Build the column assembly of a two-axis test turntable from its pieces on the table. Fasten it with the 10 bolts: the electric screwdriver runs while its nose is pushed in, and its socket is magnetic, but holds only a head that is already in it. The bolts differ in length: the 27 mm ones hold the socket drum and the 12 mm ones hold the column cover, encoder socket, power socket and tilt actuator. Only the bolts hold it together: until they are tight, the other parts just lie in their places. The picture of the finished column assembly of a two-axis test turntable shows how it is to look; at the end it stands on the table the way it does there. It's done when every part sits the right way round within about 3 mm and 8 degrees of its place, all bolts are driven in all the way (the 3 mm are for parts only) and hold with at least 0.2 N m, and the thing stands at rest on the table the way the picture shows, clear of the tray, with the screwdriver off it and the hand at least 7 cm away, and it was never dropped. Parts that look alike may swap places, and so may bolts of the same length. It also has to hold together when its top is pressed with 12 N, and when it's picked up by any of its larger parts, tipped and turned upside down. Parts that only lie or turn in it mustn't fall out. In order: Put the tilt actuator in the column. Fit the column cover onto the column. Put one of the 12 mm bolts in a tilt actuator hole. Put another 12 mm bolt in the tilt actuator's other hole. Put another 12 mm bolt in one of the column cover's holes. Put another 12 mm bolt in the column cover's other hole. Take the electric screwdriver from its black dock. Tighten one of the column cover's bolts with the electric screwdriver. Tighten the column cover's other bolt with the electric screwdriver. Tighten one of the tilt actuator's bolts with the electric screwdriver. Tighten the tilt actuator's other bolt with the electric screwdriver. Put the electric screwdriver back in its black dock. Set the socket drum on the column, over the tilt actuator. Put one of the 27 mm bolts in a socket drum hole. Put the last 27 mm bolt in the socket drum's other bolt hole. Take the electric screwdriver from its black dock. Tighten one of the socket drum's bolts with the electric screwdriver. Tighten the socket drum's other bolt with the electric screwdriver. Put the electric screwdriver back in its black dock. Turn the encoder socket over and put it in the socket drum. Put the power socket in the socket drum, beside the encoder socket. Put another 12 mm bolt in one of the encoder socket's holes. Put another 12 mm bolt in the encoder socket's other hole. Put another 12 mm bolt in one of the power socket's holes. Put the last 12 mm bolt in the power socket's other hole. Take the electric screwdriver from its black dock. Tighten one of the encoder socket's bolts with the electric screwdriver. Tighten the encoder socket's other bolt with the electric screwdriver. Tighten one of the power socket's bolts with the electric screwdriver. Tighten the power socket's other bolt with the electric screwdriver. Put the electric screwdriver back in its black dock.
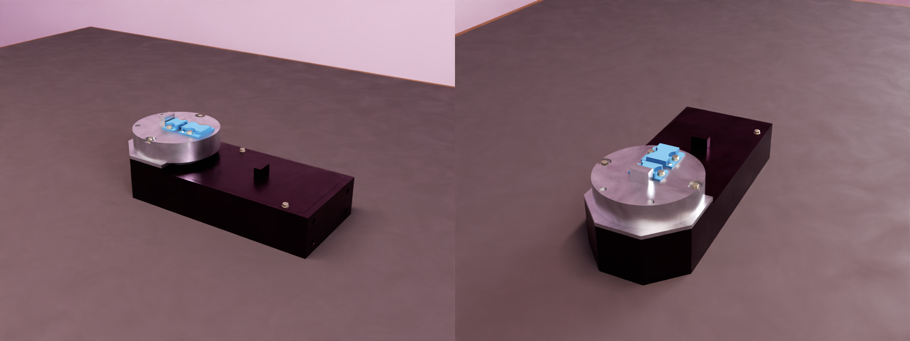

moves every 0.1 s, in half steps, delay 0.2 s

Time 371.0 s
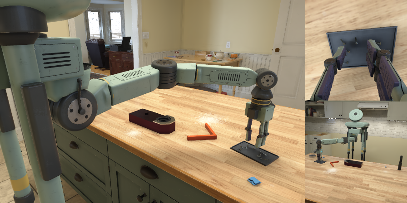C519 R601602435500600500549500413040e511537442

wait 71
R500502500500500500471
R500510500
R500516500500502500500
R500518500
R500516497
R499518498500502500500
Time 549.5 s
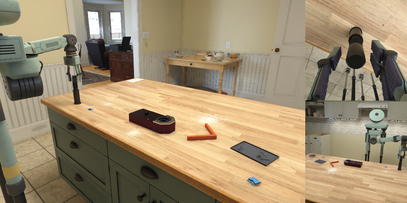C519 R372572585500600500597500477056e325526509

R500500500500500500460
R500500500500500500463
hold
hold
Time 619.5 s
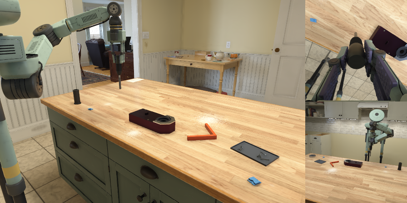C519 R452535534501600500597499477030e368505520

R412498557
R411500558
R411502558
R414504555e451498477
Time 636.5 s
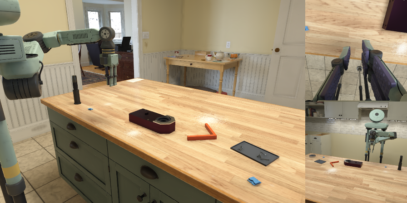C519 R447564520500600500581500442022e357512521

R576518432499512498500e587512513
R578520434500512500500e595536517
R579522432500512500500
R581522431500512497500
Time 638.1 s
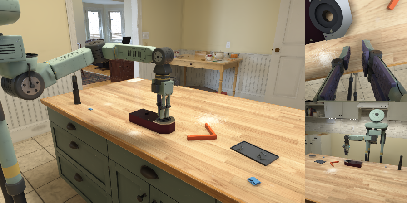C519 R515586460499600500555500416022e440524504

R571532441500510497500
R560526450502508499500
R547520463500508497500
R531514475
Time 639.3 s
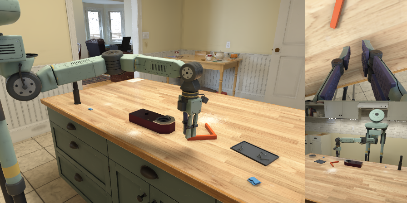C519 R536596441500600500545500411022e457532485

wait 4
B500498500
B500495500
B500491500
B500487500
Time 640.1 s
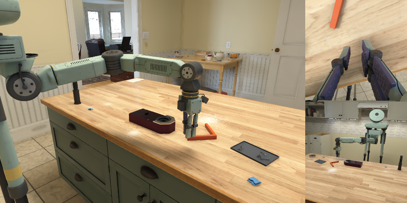C519 R536596441500600500544500410022e457532484

B500483500
B500480500
B501477500
B501474500
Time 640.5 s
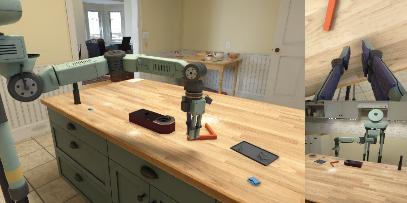C519 R541596437500600500544500410022e463532479

B500470500
B500467500
B500464500
B501462500
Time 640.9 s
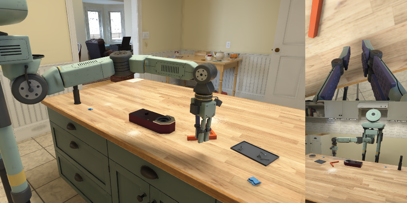C519 R549596429500600500544500410022e472532471

B501460500
B501459500
B500456500
B500456500
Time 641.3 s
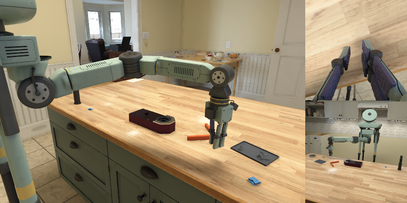C519 R561596418500600500544500410022e484532460

B500455500
B501455500
B501453500
B501454500
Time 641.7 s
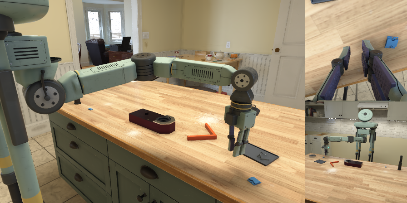C519 R573596407500600500544500410022e494532451

B500455500
B500455500
B500455500
B501457500
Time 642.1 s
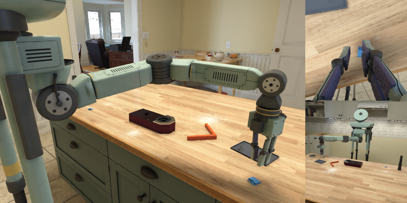C519 R590596392500600500544500410022e512532434

B501459500
B501460500
B500462500
B500465500
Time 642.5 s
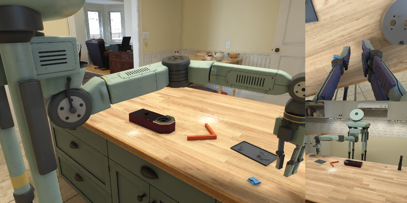C519 R601596382500600500544500410022e522532425

B500468500
B501470500
B501473500
B500476500
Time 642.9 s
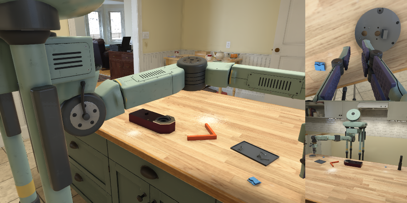C519 R613596372500600500544500410022e533532415

B500480500
B500483500
B500487500
B500490500
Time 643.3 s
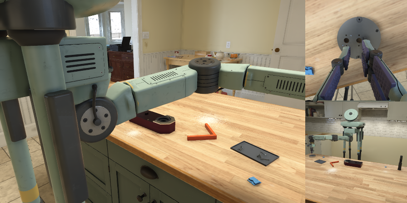C519 R620596365500600500544500410022e541532408

B500494500
hold
hold
hold
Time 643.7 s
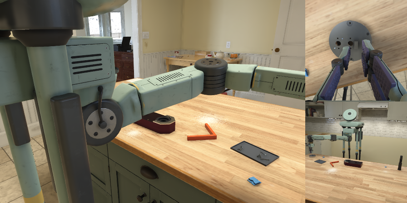C519 R624596362500600500544500410022e544532405

hold
hold
hold
hold
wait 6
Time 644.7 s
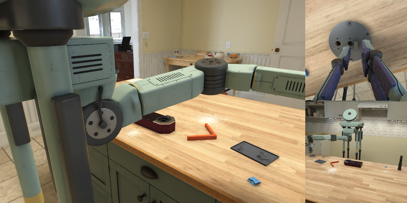C519 R624596362500600500544500410022e544532405

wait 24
R500504500
R501510502
R501516502500498500500
R501518502
R500522500
R500522500
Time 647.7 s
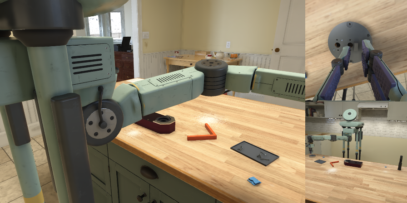C519 R624599362500600500545500411022e545533405

R500520500
R500516500
R499512498
hold
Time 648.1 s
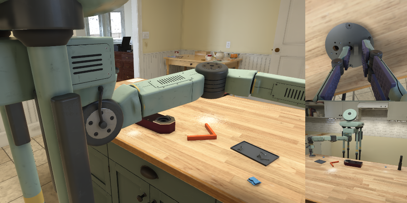C519 R624603362500600500545500411022e545535405

hold
R500500500500500500478
hold
hold
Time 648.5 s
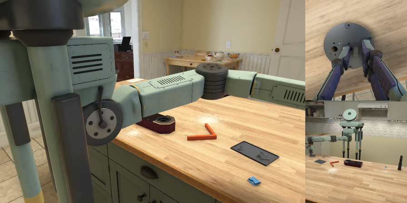C519 R624604362500600500545500411021e545536406

hold
hold
hold
hold
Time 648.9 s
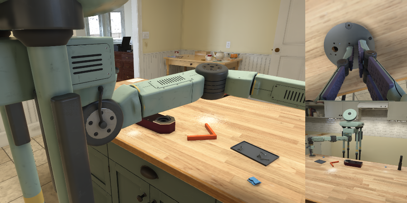C519 R624604362500600500545500411008e545536406

hold
hold
hold
hold
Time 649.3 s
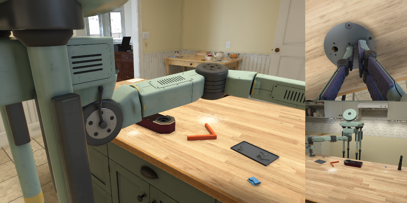C519 R624604362500600500545500411007e545536406

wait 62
R500498500
R498488504
R495474507
R487462516502498499500
R475454527
R462448545500496500500
R453448560498494501500
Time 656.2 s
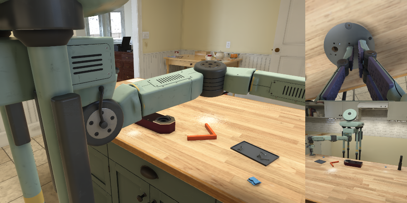C519 R622600363500600500546500411007e543533407

R445446569500494503500
R441446567500494503500
R436446568501494502500
R438446570500494500500
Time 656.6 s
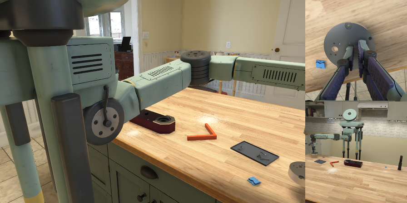C519 R613589375500600500549500413007e534526419

R437450572500494500500
R436454571500494503500
R433462573500494503500
R431470577500494503500
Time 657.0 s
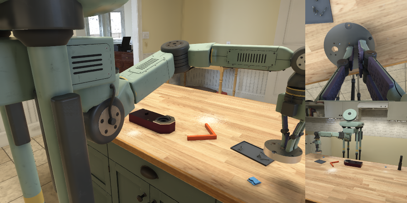C519 R598577391501600500553500415007e515518433

R428480583500492500500
R428486583501492502500
R428490580501494502500
R426494581500494503500e414508530
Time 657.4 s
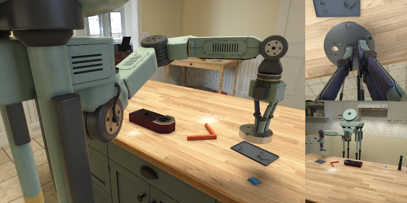C519 R583572407501600500557500418007e497515441

R428496580498492501500
R426498581500492500500
R427500578501494502500
R428502577501494502500
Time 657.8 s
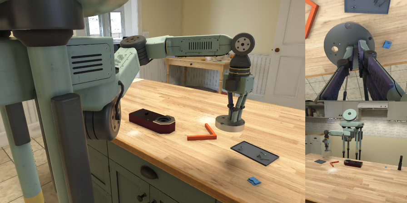C519 R568571424500600500561500421007e478517446

R428504580501492502500
R428506580500492500500
R429508579500494500500
R431512580501494502500
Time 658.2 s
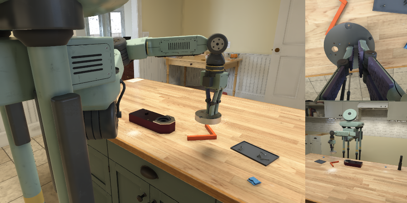C519 R555571439500600500565500424007e465518447

R434516578501494502500
R431518577501492502500
R430518576500492500500
R430518576500494500500
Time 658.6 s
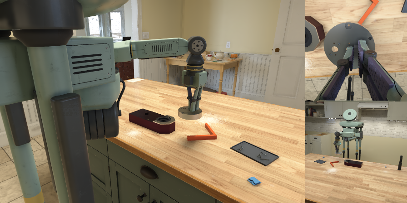C519 R540574455500600500568500427007e450521447

R433522573501494502500
R436526571501494502500
R449528558500494500500
R456526550
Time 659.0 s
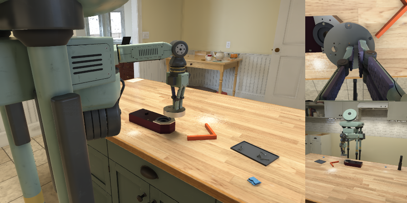C519 R525579472500600500572500430007e439525445

R472522532501498502500
R485518517501498502500
R497514505
R498510501
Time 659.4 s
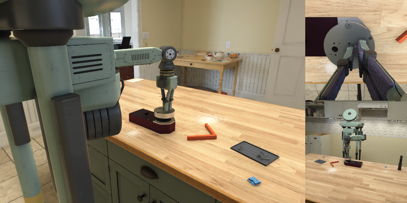C519 R516585482500600500574500433007e434529444

R500506500e498512501
hold
hold
hold
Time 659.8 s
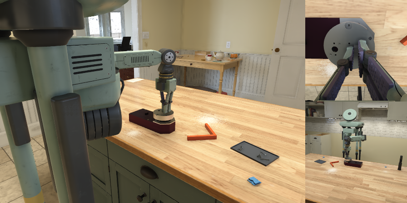C519 R515587483500600500574500433007e434531444

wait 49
R500500500
R501502502
R500506503
R500508503
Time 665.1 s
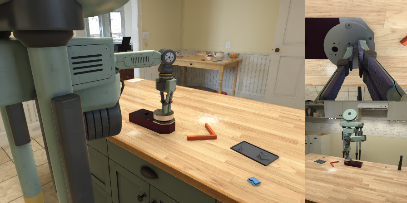C519 R516587483500600500574500433007e434531444

R498508501
R500506500
hold
R500502500
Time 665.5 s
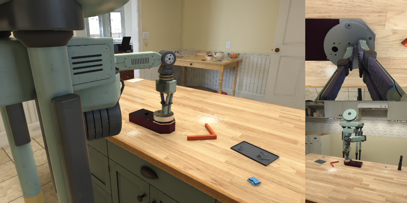C519 R516589483500600500574500433007e434532444

R500502500
R500502500
R500500500
hold
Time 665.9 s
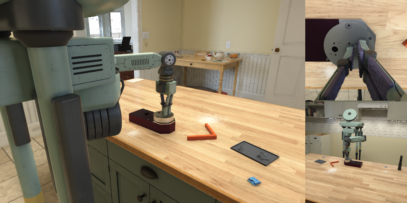C519 R516590483500600500574500433007e434532444

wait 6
R500500500
hold
R500502500
hold
R498502501
hold
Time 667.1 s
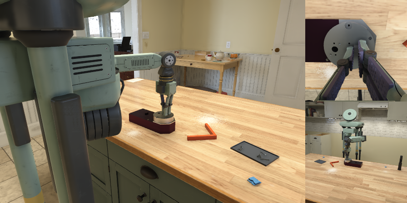C519 R516591483500600500574500433007e434532444

hold
R500502500
hold
hold
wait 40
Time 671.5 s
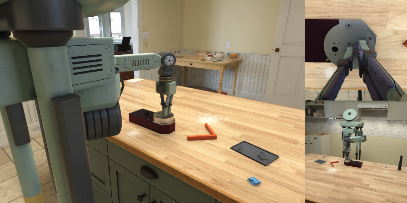C519 R516591483500600500574500433007e434532444

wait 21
R500504500500500500514
hold
hold
hold
hold
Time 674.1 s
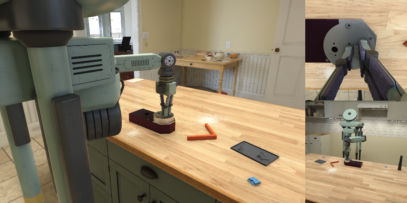C519 R516591483500600500574500433016e434533444

hold
R500494500
R500482500
R503472498500498500500
R511466491500494500500
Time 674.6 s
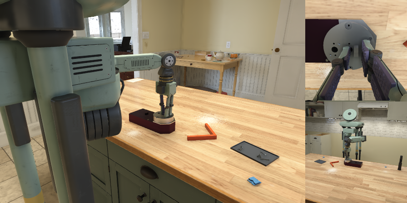C519 R516591483500600500574500433021e434532444

R528466481500488500518
R551468468500482500500
R569468458500476500500
R578466451500472500500
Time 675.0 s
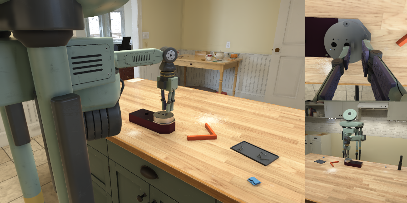C519 R518584481500600500577500436022e436529444

R585468446500470500500
R591474444500468500500
R591482444500468500500
R591488444500466500500
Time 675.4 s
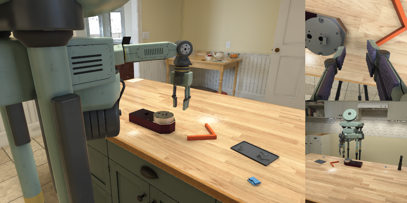C519 R537576470500600500589500455039e452522447

R588490443499466498500
R585494443499466498500
R587498442500466500500
R593502440500466500500
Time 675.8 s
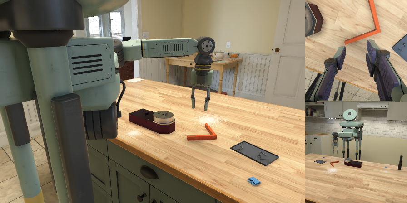C519 R555574458500600500598500478039e468518447

R591508441502468499500
R588516441502468499500
R585526443500468497500
R585538446499468498500e582522484
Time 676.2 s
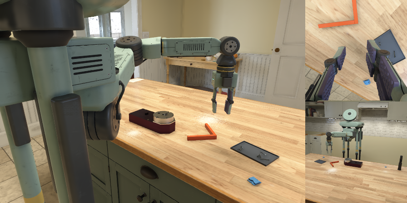C519 R572575447499600500600501500039e482517445

R582548448500470500500
R576554451502472499500
R572556453500474497500
R568558457500476497500
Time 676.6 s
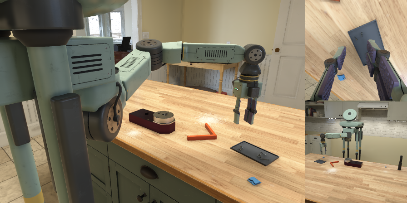C519 R590582436499600500597501523039e500520441

R563558460502478499500
R549550469500482500500
R535538477499486498500
R521528488500492497500
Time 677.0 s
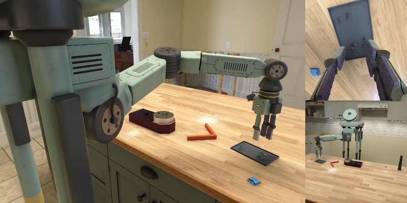C519 R604594426499600500592501540039e515526435

R511516494502496499500
R503512498
R500508497
hold
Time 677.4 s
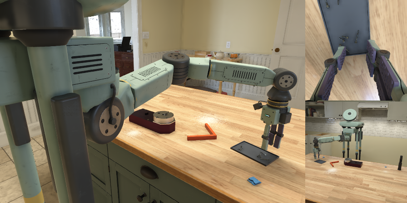C519 R610600423499600500589500546039e520530432

R500500500
hold
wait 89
R500502500500500500472
R500508500
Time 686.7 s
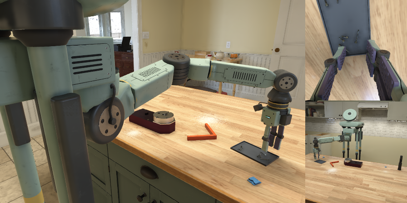C519 R610601423500600500589500546040e521531432

R498514501500504500500
R498518501
R498520501500504500500
R498522501500504500500
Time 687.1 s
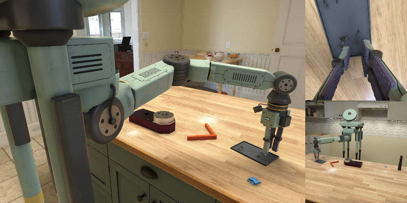C519 R610603423500600500589500545017e521531432

R498520501499504498500
R498518501
R500516500500502500500
R500512500
